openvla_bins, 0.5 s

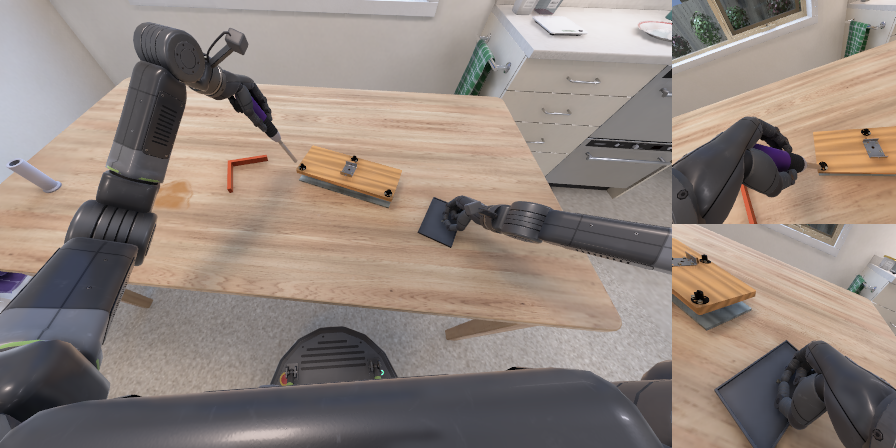R 318 -5 666, -32 47 83, 11 -85 52, 0, tips 18 38 106, 19 52 107, 6 43 69, -10 40 61, -21 40 56. L -179 -256 563, 35 52 78, 0 83 -56, 23, tips 15 -26 124, 23 -64 125, 7 -65 125, -11 -43 56, -22 -42 51. Base. Head -3 53. Camera 560, 0 -53 -85

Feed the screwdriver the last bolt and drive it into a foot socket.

127 124 122 128 128 128 0 128 128 128 128 128 128 128 128 127 128 129 126 127 128 127 128 128 128 128 128 128 22 128 128 128 128 128 128 128 128 128 128 128 128 128 128 128 128 128 128 128 128
